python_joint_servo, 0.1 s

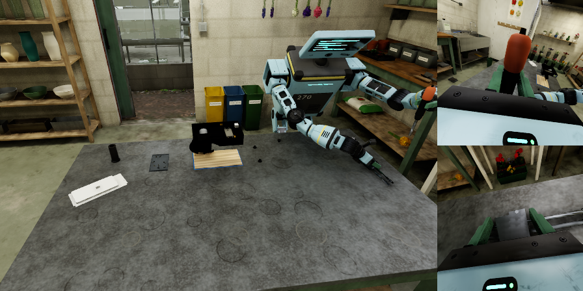R joints 95 -4 -67 42 -74 58 -70, 603 156 792, -7 82 -57, 100 8 0, 78. L joints 107 27 -33 55 -60 65 -57, 723 169 1170, 34 -94 0, -94 -34 0, 29. Torso joints 352. Base. Camera 1599 -774 1593, -84 9 -54, 11 99 0
right.servo_j([1.657, -0.071, -1.170, 0.737, -1.292, 1.006, -1.222])
right.gripper.move(0.078)
left.servo_j([1.871, 0.471, -0.577, 0.962, -1.042, 1.135, -0.992])
left.gripper.move(0.029)
torso.move(0.352)
base.move(0.000, 0.000, 0.000)

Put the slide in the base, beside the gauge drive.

right.gripper.move(0.038)
left.servo_j([1.871, 0.471, -0.577, 0.964, -1.041, 1.134, -0.991])
left.gripper.move(0.000)
